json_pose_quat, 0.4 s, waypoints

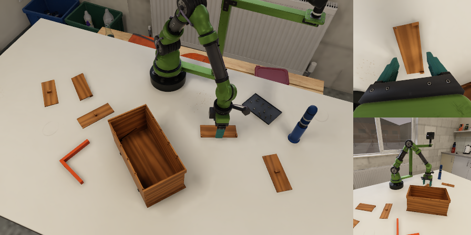R 205 304 37, 0 0 -100, 93 36 0, 74. Camera 871 370 1014, -54 -20 -82, -36 93 1
{"arm": {"position": [0.205, 0.304, 0.037], "rotation": [0.001, -0.565, -0.825, 0.000], "gripper": 0.074}}

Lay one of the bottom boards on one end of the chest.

{"arm": {"position": [0.202, 0.307, 0.012], "rotation": [0.001, -0.568, -0.823, 0.000]}}
